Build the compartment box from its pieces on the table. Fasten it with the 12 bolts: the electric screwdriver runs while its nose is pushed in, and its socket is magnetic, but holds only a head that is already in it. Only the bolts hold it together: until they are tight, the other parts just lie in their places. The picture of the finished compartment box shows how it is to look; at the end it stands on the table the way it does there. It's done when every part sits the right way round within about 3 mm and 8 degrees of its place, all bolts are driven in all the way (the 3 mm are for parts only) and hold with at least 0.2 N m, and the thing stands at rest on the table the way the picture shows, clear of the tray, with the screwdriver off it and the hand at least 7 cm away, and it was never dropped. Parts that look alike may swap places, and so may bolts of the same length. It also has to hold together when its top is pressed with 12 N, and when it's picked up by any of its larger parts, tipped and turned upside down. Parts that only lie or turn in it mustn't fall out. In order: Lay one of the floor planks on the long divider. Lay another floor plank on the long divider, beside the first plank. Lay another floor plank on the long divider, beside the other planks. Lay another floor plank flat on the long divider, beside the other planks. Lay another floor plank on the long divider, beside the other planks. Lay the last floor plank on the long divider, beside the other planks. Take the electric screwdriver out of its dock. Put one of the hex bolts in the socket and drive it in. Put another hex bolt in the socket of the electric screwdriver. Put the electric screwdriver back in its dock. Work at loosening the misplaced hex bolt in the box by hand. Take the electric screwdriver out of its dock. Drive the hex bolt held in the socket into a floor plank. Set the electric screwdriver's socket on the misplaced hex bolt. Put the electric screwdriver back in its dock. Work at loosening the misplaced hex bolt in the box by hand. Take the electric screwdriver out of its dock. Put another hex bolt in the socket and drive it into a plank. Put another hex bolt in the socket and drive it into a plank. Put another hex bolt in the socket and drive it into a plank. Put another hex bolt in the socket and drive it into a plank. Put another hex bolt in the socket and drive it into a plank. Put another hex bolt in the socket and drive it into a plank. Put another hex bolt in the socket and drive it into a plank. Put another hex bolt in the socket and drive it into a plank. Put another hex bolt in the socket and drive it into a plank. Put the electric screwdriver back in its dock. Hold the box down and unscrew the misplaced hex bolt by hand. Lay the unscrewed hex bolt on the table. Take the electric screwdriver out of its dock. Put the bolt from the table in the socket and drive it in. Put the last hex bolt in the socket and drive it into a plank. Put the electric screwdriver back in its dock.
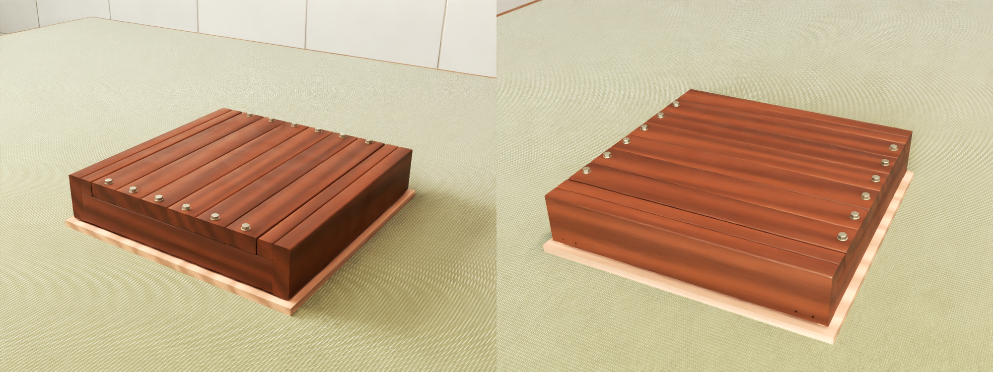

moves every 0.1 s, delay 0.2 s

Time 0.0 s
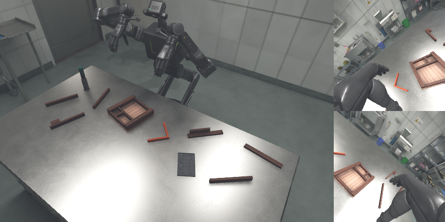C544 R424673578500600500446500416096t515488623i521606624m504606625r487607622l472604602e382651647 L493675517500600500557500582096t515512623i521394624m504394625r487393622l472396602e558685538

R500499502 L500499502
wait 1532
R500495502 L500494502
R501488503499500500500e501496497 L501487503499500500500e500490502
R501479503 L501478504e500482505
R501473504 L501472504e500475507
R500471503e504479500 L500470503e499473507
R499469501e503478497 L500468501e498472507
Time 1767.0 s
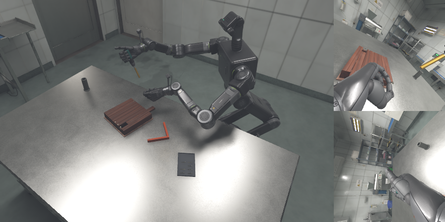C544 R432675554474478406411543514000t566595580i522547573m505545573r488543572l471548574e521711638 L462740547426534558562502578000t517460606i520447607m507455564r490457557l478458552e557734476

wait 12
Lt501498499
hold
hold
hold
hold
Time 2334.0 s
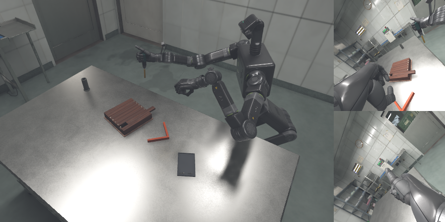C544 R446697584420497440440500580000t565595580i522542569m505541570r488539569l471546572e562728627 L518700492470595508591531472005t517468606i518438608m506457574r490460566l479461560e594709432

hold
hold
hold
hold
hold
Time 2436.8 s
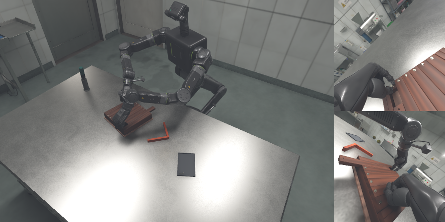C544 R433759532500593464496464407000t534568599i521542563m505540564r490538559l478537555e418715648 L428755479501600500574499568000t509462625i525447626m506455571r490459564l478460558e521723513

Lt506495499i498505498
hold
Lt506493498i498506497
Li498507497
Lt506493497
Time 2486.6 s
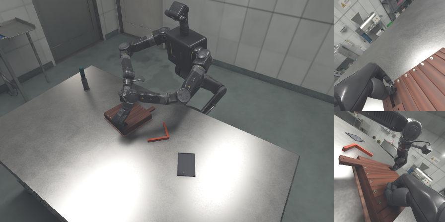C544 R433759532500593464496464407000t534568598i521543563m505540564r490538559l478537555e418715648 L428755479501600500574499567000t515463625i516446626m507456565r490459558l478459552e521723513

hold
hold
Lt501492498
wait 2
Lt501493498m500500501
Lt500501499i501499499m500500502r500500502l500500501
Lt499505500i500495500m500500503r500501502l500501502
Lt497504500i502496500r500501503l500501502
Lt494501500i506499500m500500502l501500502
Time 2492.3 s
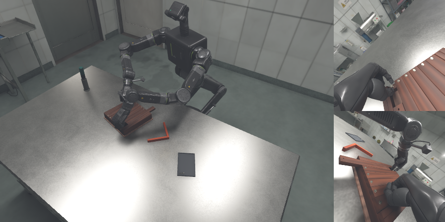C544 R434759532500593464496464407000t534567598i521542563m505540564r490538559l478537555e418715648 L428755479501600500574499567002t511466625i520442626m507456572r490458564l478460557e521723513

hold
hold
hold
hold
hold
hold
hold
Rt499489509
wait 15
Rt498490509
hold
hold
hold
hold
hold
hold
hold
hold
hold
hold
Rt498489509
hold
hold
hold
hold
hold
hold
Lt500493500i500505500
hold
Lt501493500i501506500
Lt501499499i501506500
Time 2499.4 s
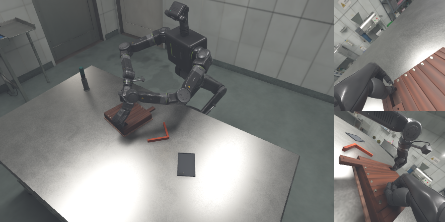C544 R433759532500593464496464407000t534568598i521543563m505540564r490538559l478537555e418715648 L428756480501600500574499567000t515462625i517446625m507455564r490458558l478458552e521723513

Lt494499500i505499500m500500502r500500502l501500502
Lt492496500i507503500m500500502r500500502
Lt493495500i506505500r500500502l500500502
Lt498494500i502506500m500500502
Lt503492499i498507499r500500501
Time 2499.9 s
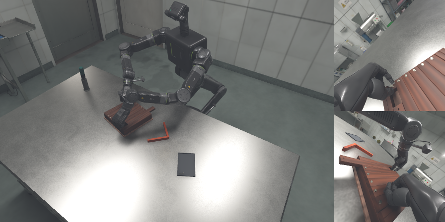C544 R433759532500593464496464407000t534568598i521543563m505540564r490538559l478537555e418715648 L428755479501600500574500567000t508465625i523443625m507456568r490459561l479459555e521723513

Lt505491498i495509498
Lt507494499i496506498r500500501
Li497504498m500500501
Ll501500501
hold
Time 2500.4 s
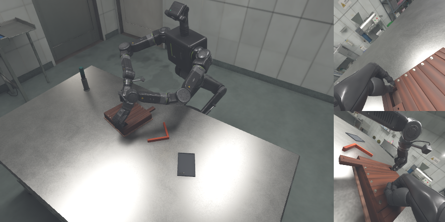C544 R433759532500593464496464407000t534568598i521543563m505540564r490538559l478537555e418715648 L428755480501600500574499568000t509460625i522449626m507456570r490459563l478459556e521723513

Li499505498
Lt506493498
Li499506498
Li499506497
Lt505493497i498506497
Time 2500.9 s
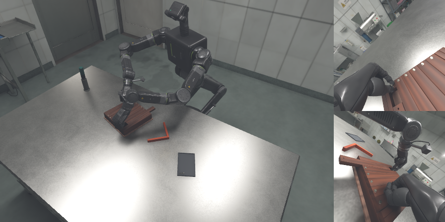C544 R433759532500593464496464407000t534568598i521543563m505540564r490538559l478537555e418715648 L428755479501600500574499567000t511461626i520447626m507456571r490459563l479459557e521723513

Lt500500499i499500499
Lt499502499i501498500
Lt498504500i503496500
Lt498502500i503498500
Lt496500500i503500500r500500501
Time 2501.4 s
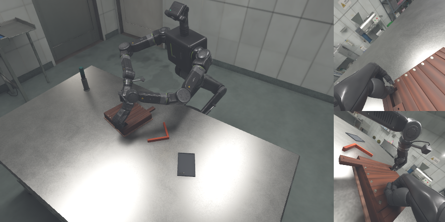C544 R433759532500593464496464407000t534568598i521543563m505540564r490538559l478537555e418715648 L428755479501600500574499567000t511462625i519445625m507456571r490459563l479459557e521723513

Lt496498500i504502500
Lt496496500i504503500
Lt498495500i502504500
Lt501494499i498506499
Lt504492498i496508498
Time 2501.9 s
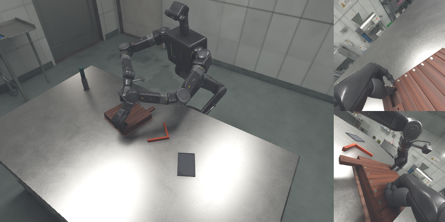C544 R433759532500593464496464407000t534568598i521543563m505540564r490538559l478537555e418715648 L428755480501600500574499567000t508463625i525445626m507456571r490459564l479459557e521723513

Lt506491498i496508497
Lt507495500i497504499
hold
Lt506495499
hold
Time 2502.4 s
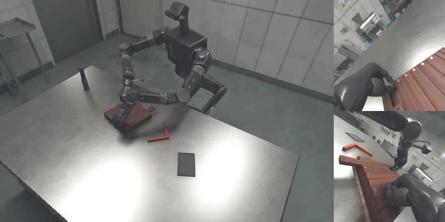C544 R433759532500593464496464407000t534568598i521543563m505540564r490538559l478537555e418715648 L428755480501600500574499568000t509459625i522449625m507456571r490459564l479459557e521723513

hold
hold
Li499505498
hold
Rt498488510
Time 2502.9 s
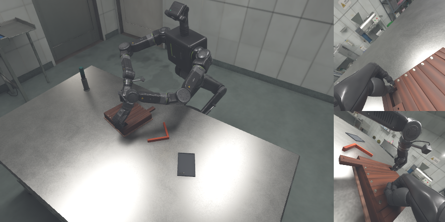C544 R433759532500593464496464407000t534568598i521543563m505540564r490538559l478537555e418715648 L428755479501600500574499567000t511461626i521447626m507456571r490459564l479459557e521723513

Lt502493498
Lt498498499i502501499
Lt495501499i504498499
Lt496502500
Lt500504500i500496500
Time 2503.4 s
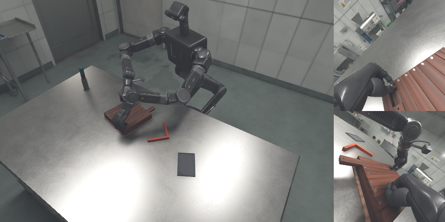C544 R433759532500593464496464407000t534568598i521543563m505540564r490538559l478537555e418715648 L428755479501600500574499567000t510461625i521447626m507456571r490459564l479459557e521723513

Lt503505500i496495501
Lt505505500i494496501
Lt500499500i500501500
Lt501499500i499500500m500500501
Lt503501499i496498500m499501503r500501501l500501502
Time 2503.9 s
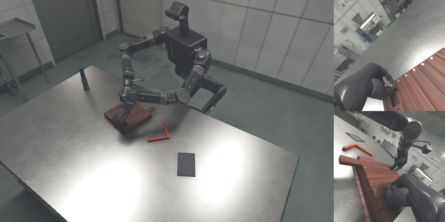C544 R433759532500593464496464407000t534568598i521543563m505540564r490538559l478537555e418715648 L428755479501600500574499567002t511465625i520442626m507456571r490459564l479459557e521723513

Lt504502499
Li497499500r500501502l500501502
Lt501502500i499498500m500500501
hold
hold
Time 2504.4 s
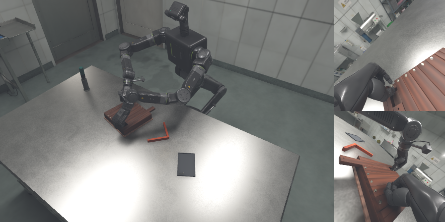C544 R433759532500593464496464407000t534568598i521543563m505540564r490538559l478537555e418715648 L428755479501600500574499567003t514466624i516440626m506457574r491460566l479461560e521723513

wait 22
Rt497488510
hold
hold
hold
hold
hold
hold
hold
Rt498488509
hold
hold
Rt498488510
hold
hold
hold
hold
hold
hold
Lt501499500i500501500
Lt500495500i500506500
Lt500495500
Lt500495500i501506500
Lt500499500i501505500
Lt501495498i501506498m500500499r500499499l500500499
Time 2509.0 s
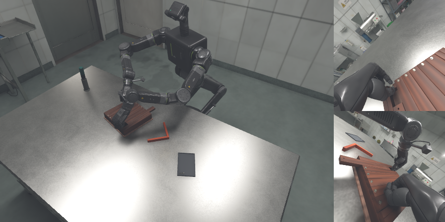C544 R434759532500593464496464407000t534568598i521543563m505540564r490538559l478537555e418715648 L428755479501600500574499567000t515464625i516443626m506456574r491460566l479461560e521723513

Lt501493497i501508496m500500497r500500497l500500497
Li501507497
Lt501491498i501509498m500500497r500500497l501500497
Rt499488509 Li501508498m500500497r500500497
Lm500500497l500500498
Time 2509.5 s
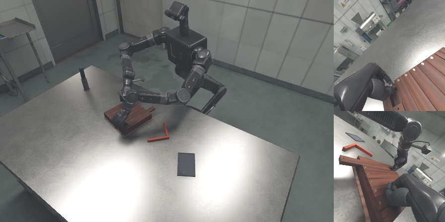C544 R434759532500593464496464407000t534568598i521543563m505540564r490538559l478537555e418715648 L428756479501600500574499567000t515463624i516446625m506456572r491460564l479461557e521723513

Lm500500497r499500497l500500498
Lm500500497l500500498
Lm500500497r500499498l500499498
Lm500500497r500499498
Rt498488510 Lm500499498l500499499
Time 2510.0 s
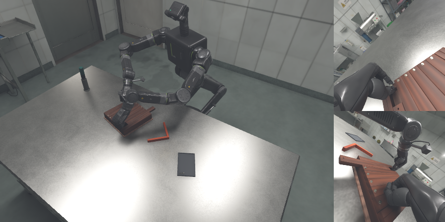C544 R433759532500593464496464407000t534568598i521543563m505540564r490538559l478537555e418715648 L428755479501600500574499567000t515462625i516446626m506456567r490460560l479460554e521723513

Lr500499499l500499499
hold
Lr500498499
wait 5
Lt501495498i501505498m500500501r500500501l500500501
Lt500503500i501497500m500500502r500501502
Lt499505500i501495500m500500503r500501502l500501502
Lt496503500i503497500r500500502l501501502
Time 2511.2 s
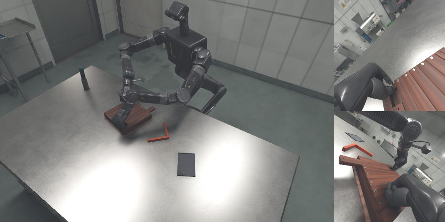C544 R433759532500593464496464407000t534568598i521543563m505540564r490538559l478537555e418715648 L428755479501600500574499567000t515463624i516446626m506455565r490457558l478459553e521723513

Lt493499500i506500500m500500502r500500502
Lt492496500i508504500m500500502r500500502l500500502
Lt494495500i505505500
Lt499494500i501506500m500500502r500500501
Lt503492499i497508498r500500501
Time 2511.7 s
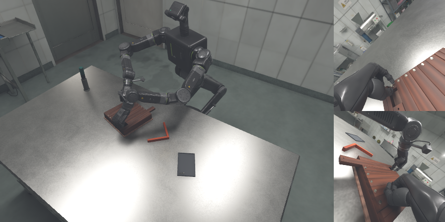C544 R433759532500593464495464407000t534568598i521543563m505540564r490538559l478537555e418715648 L428755479501600500574499567001t508465625i523443626m506455568r490458561l479460555e521723513

Lt505491498i495509497l501500501
Lt506495499i496505498r500500501
hold
Lt507495499m500500501
Li499505499
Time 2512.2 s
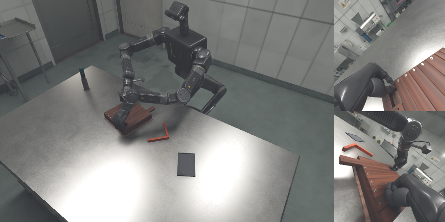C544 R433759532500593464495464407000t534568598i521543563m505540564r490538559l478537555e418715648 L428755480501600500574499567000t509460625i521448626m506455570r490458562l479460557e521723513

hold
Lt505494498
Li498506498
Lt505493498i498506498r500500501
hold
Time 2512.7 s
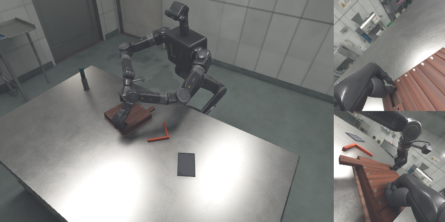C544 R433759532500593464496464407000t534568598i521543563m505540564r490538559l478537555e418715648 L428755479501600500574499567000t511461625i520447626m506455571r490458563l479460557e521723513

Lt501500500i500499500
Lt499503500i502497500
Lt499504500i503496500
Lt498502499i503497499
Lt496500499i504498499l500500501
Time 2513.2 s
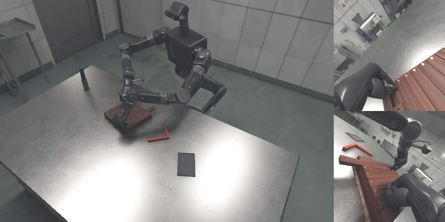C544 R433759532500593464496464407000t534568598i521543563m505540564r490538559l478537555e418715648 L428755479501600500574500567000t511464625i519446626m506455571r490458563l479460557e521723513

Lt495497500i505500499
Lt495496500i504502500
Lt498495500i501504500
Lt501493499i497506499
Lt504491498i495508498
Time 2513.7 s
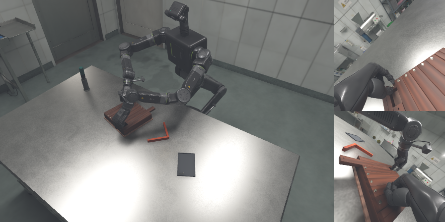C544 R433759532500593464495464407000t534568598i521543563m505540564r490538559l478537555e418715648 L428755479501600500574499568000t508463625i525445626m506455571r490458564l479460558e521723513

Lt506492498i496508497
Lt507496499i498505498
Li499504499
hold
hold
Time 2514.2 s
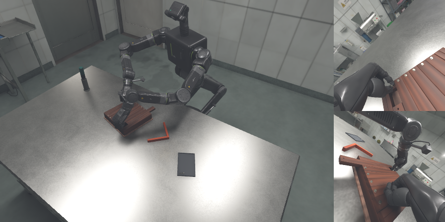C544 R433759532500593464496464407000t534568598i521543563m505540564r490538559l478537555e418715648 L428755480501600500574499567000t510460625i521448626m506455571r490458564l479460558e521723513

hold
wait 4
Lt501494498
Lt497499499i502500499
Lt495502500i504498500
Lt497503500i502497500
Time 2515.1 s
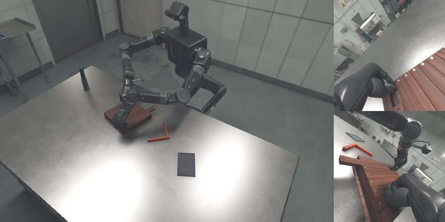C544 R433759532500593464496464407000t534568598i521543563m505540564r490538559l478537555e418715648 L428755479501600500574499567000t511461625i521448626m506455571r490458564l479460558e521723513

Lt501504500i499495500
Lt504505500i495495500
Lt506504500i494496500
Lt500499500i501500500
Lt501499500i498499500m500501502r500501501
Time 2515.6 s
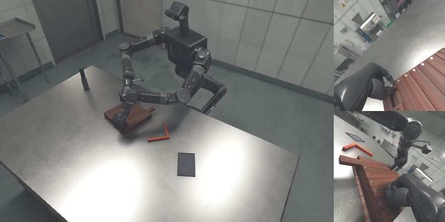C544 R433759532500593464496464407000t534568598i521543563m505540564r490538559l478537555e418715648 L428755479501600500574499567001t509465625i522443626m506455571r490458564l479460558e521723513

Lt503500500i497498500m500501503r500502502l500501501
hold
Lt502502500i497498500
Li499498500l500501501
hold
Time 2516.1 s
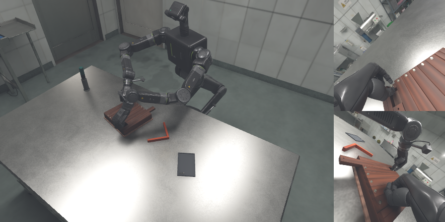C544 R433759532500593464496464407000t534568598i521543563m505540564r490538559l478537555e418715648 L428755479501600500574499567003t514466625i517440626m506456574r490460565l479460559e521723513

Ll500500501
hold
hold
hold
hold
hold
hold
hold
hold
hold
hold
hold
hold
Rt497488510
hold
hold
hold
hold
hold
hold
hold
Rt498487510
hold
hold
hold
hold
hold
Rt498488510
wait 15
Rt499488509
hold
hold
hold
hold
hold
hold
Rt498488510
hold
hold
hold
hold
hold
hold
hold
hold
hold
hold
hold
hold
hold
Lt500499500i500502500
hold
hold
hold
hold
hold
hold
hold
L500499500500503500500
L500499500500509500500
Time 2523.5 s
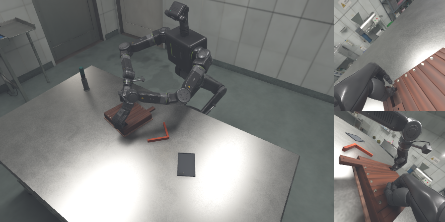C544 R433759532500593464496464407000t534568598i521543563m505540564r490538559l478537555e418715648 L428755479501600500574499567003t515466625i516441626m506456574r490460566l479461560e521723513

L501499500500514500500
L501500500500516500500
L501500499500517501500
L501500499500517501500
L500499500500517500500
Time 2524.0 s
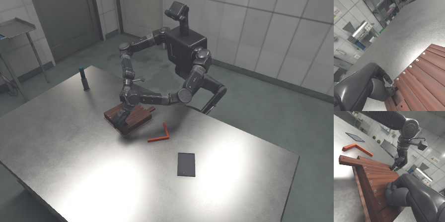C544 R433759532500593464496464407000t534568598i521543563m505540564r490538559l478537555e418715648 L428755480501600500584499554003t515466625i516441626m506456574r490460566l479461560e523723512

L499499501500517500500
L500499501500515500500
hold
L500499500
hold
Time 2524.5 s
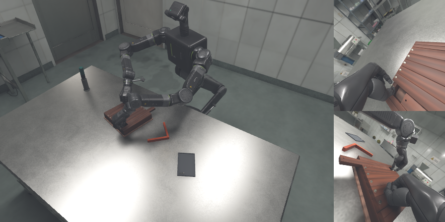C544 R433759532500593464496464407000t534568598i521543563m505540564r490538559l478537555e418715648 L428755480501600499597500525003t516466625i516441626m506456574r490460566l479461560e523722511

Lt499501499
hold
hold
hold
hold
hold
Lt498501501
hold
hold
hold
hold
hold
Lt498502500
Rt497488510
L500500500
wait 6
Rt498488509
hold
hold
hold
Rt498488510 Lt498502501
hold
Lt499498501i500505500
Lt500494500i501506500
Lt500493499i501507499
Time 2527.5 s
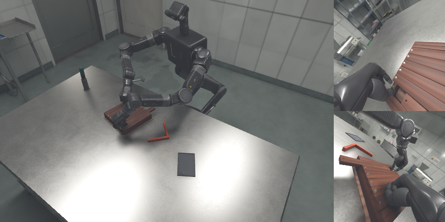C544 R434759532500593464496464407000t534568598i521543563m505540564r490538559l478537555e418715648 L428755480500600499597500525003t515466625i516441626m506456574r490460566l479461560e523722511

Lt500492499i500504499
Lt501494498i501507498l500500499
Lt501489496i502512496m500500497r500499498l501500497
Lt502486494i503515494r500500497
Lm500500497l501500497
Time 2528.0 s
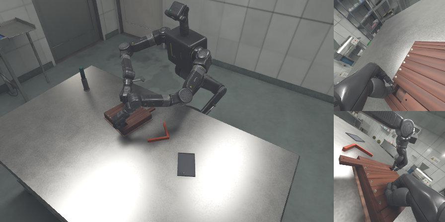C544 R434759532500593464496464407000t534568598i521543563m505540564r490538559l478537555e418715648 L428755479501600499597500525000t515462625i516445626m506456574r490460566l479461560e523722511

Lt502486495i502514494m500500497r500500497l500500497
Lt503486496m500500497r500500497
Li502514495m500500497r500500497l500499498
Lm500500497r500500497l501499498
Lm500500497l500499498
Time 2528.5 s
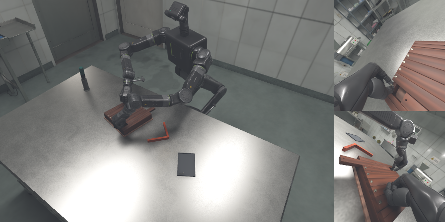C544 R434759532500593464496464407000t534568598i521543563m505540564r490538559l478537555e418715648 L428756479501600499597500525000t514461624i516447625m506456569r491460561l479461555e523722511

Lm500500497r499499498l500499498
Lm500500497
Lt504486495m500499498r500499499l500499499
Lr500499499
L499497501500494500500m500499499l500499499
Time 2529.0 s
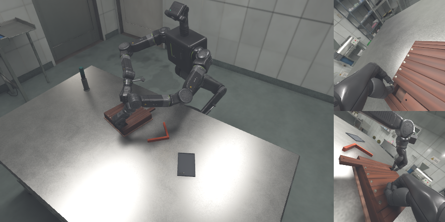C544 R434759532500593464496464407000t534568598i521543563m505540564r490538559l478537555e418715648 L428756479500600499597500525000t514461625i518447626m506456564r490459557l479459552e523722511

Rt499488509 L499497501500487500500r500499499
L499497501500482500500r500499499
L500497501500480500500t505486495r500499499
L499498502500480500500
L499498502500481500500e496499501
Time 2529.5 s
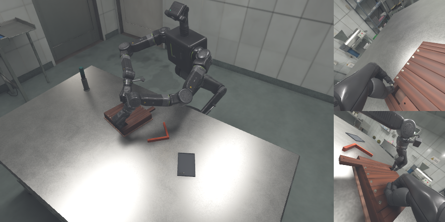C544 R433759532500593464496464407000t534568598i521543563m505540564r490538559l478537555e418715648 L428755479501600499592500540000t514461625i518447626m506455563r490458556l478458551e524723512

L499498502500487500500t506486495
Li501513495
L498497502500498500500t507486495
Rt498489509 L498497503
hold
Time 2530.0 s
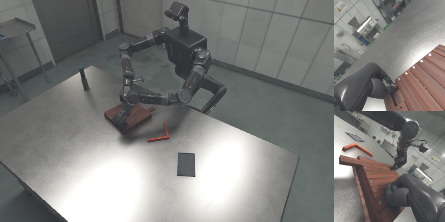C544 R433759532500593464496464407000t534568598i521542563m505540564r490538559l478537555e418716648 L429756479501600500579500562000t514460624i517448626m506455563r490457556l478458551e523723512

hold
hold
hold
Lt508487495
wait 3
Rt499489509
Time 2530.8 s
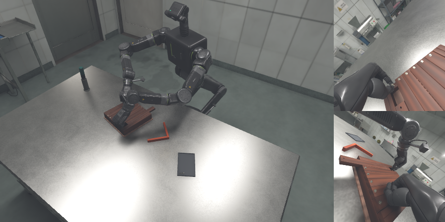C544 R433759532500593464496464407000t534568598i521542563m505540564r490538559l478537555e418716648 L429756479501600500578500563000t514460624i517448626m506455563r490457556l478458551e522723512

hold
hold
hold
hold
hold
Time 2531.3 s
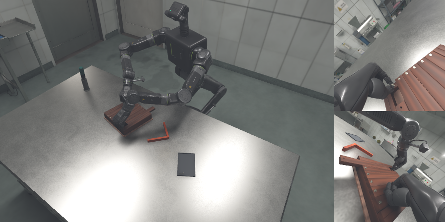C544 R433759532500593464496464407000t534568598i521542563m505540564r490538559l478537555e418716648 L429756479501600500578499563000t514460624i517448626m506455563r490457556l478458551e522723512

Rt499490509 Lt507488496
hold
hold
hold
hold
hold
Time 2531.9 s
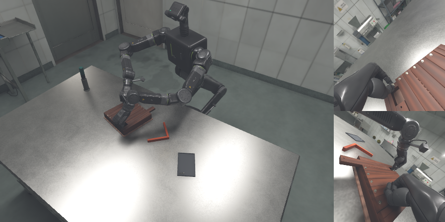C544 R433759532500593464496464407000t534568598i521542563m505540564r490538559l478537555e418716648 L429756478501600500578499563000t515459624i517448625m506455563r490457556l478458551e522723512

hold
hold
hold
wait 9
L497497504500495501500
L497497504500488501500
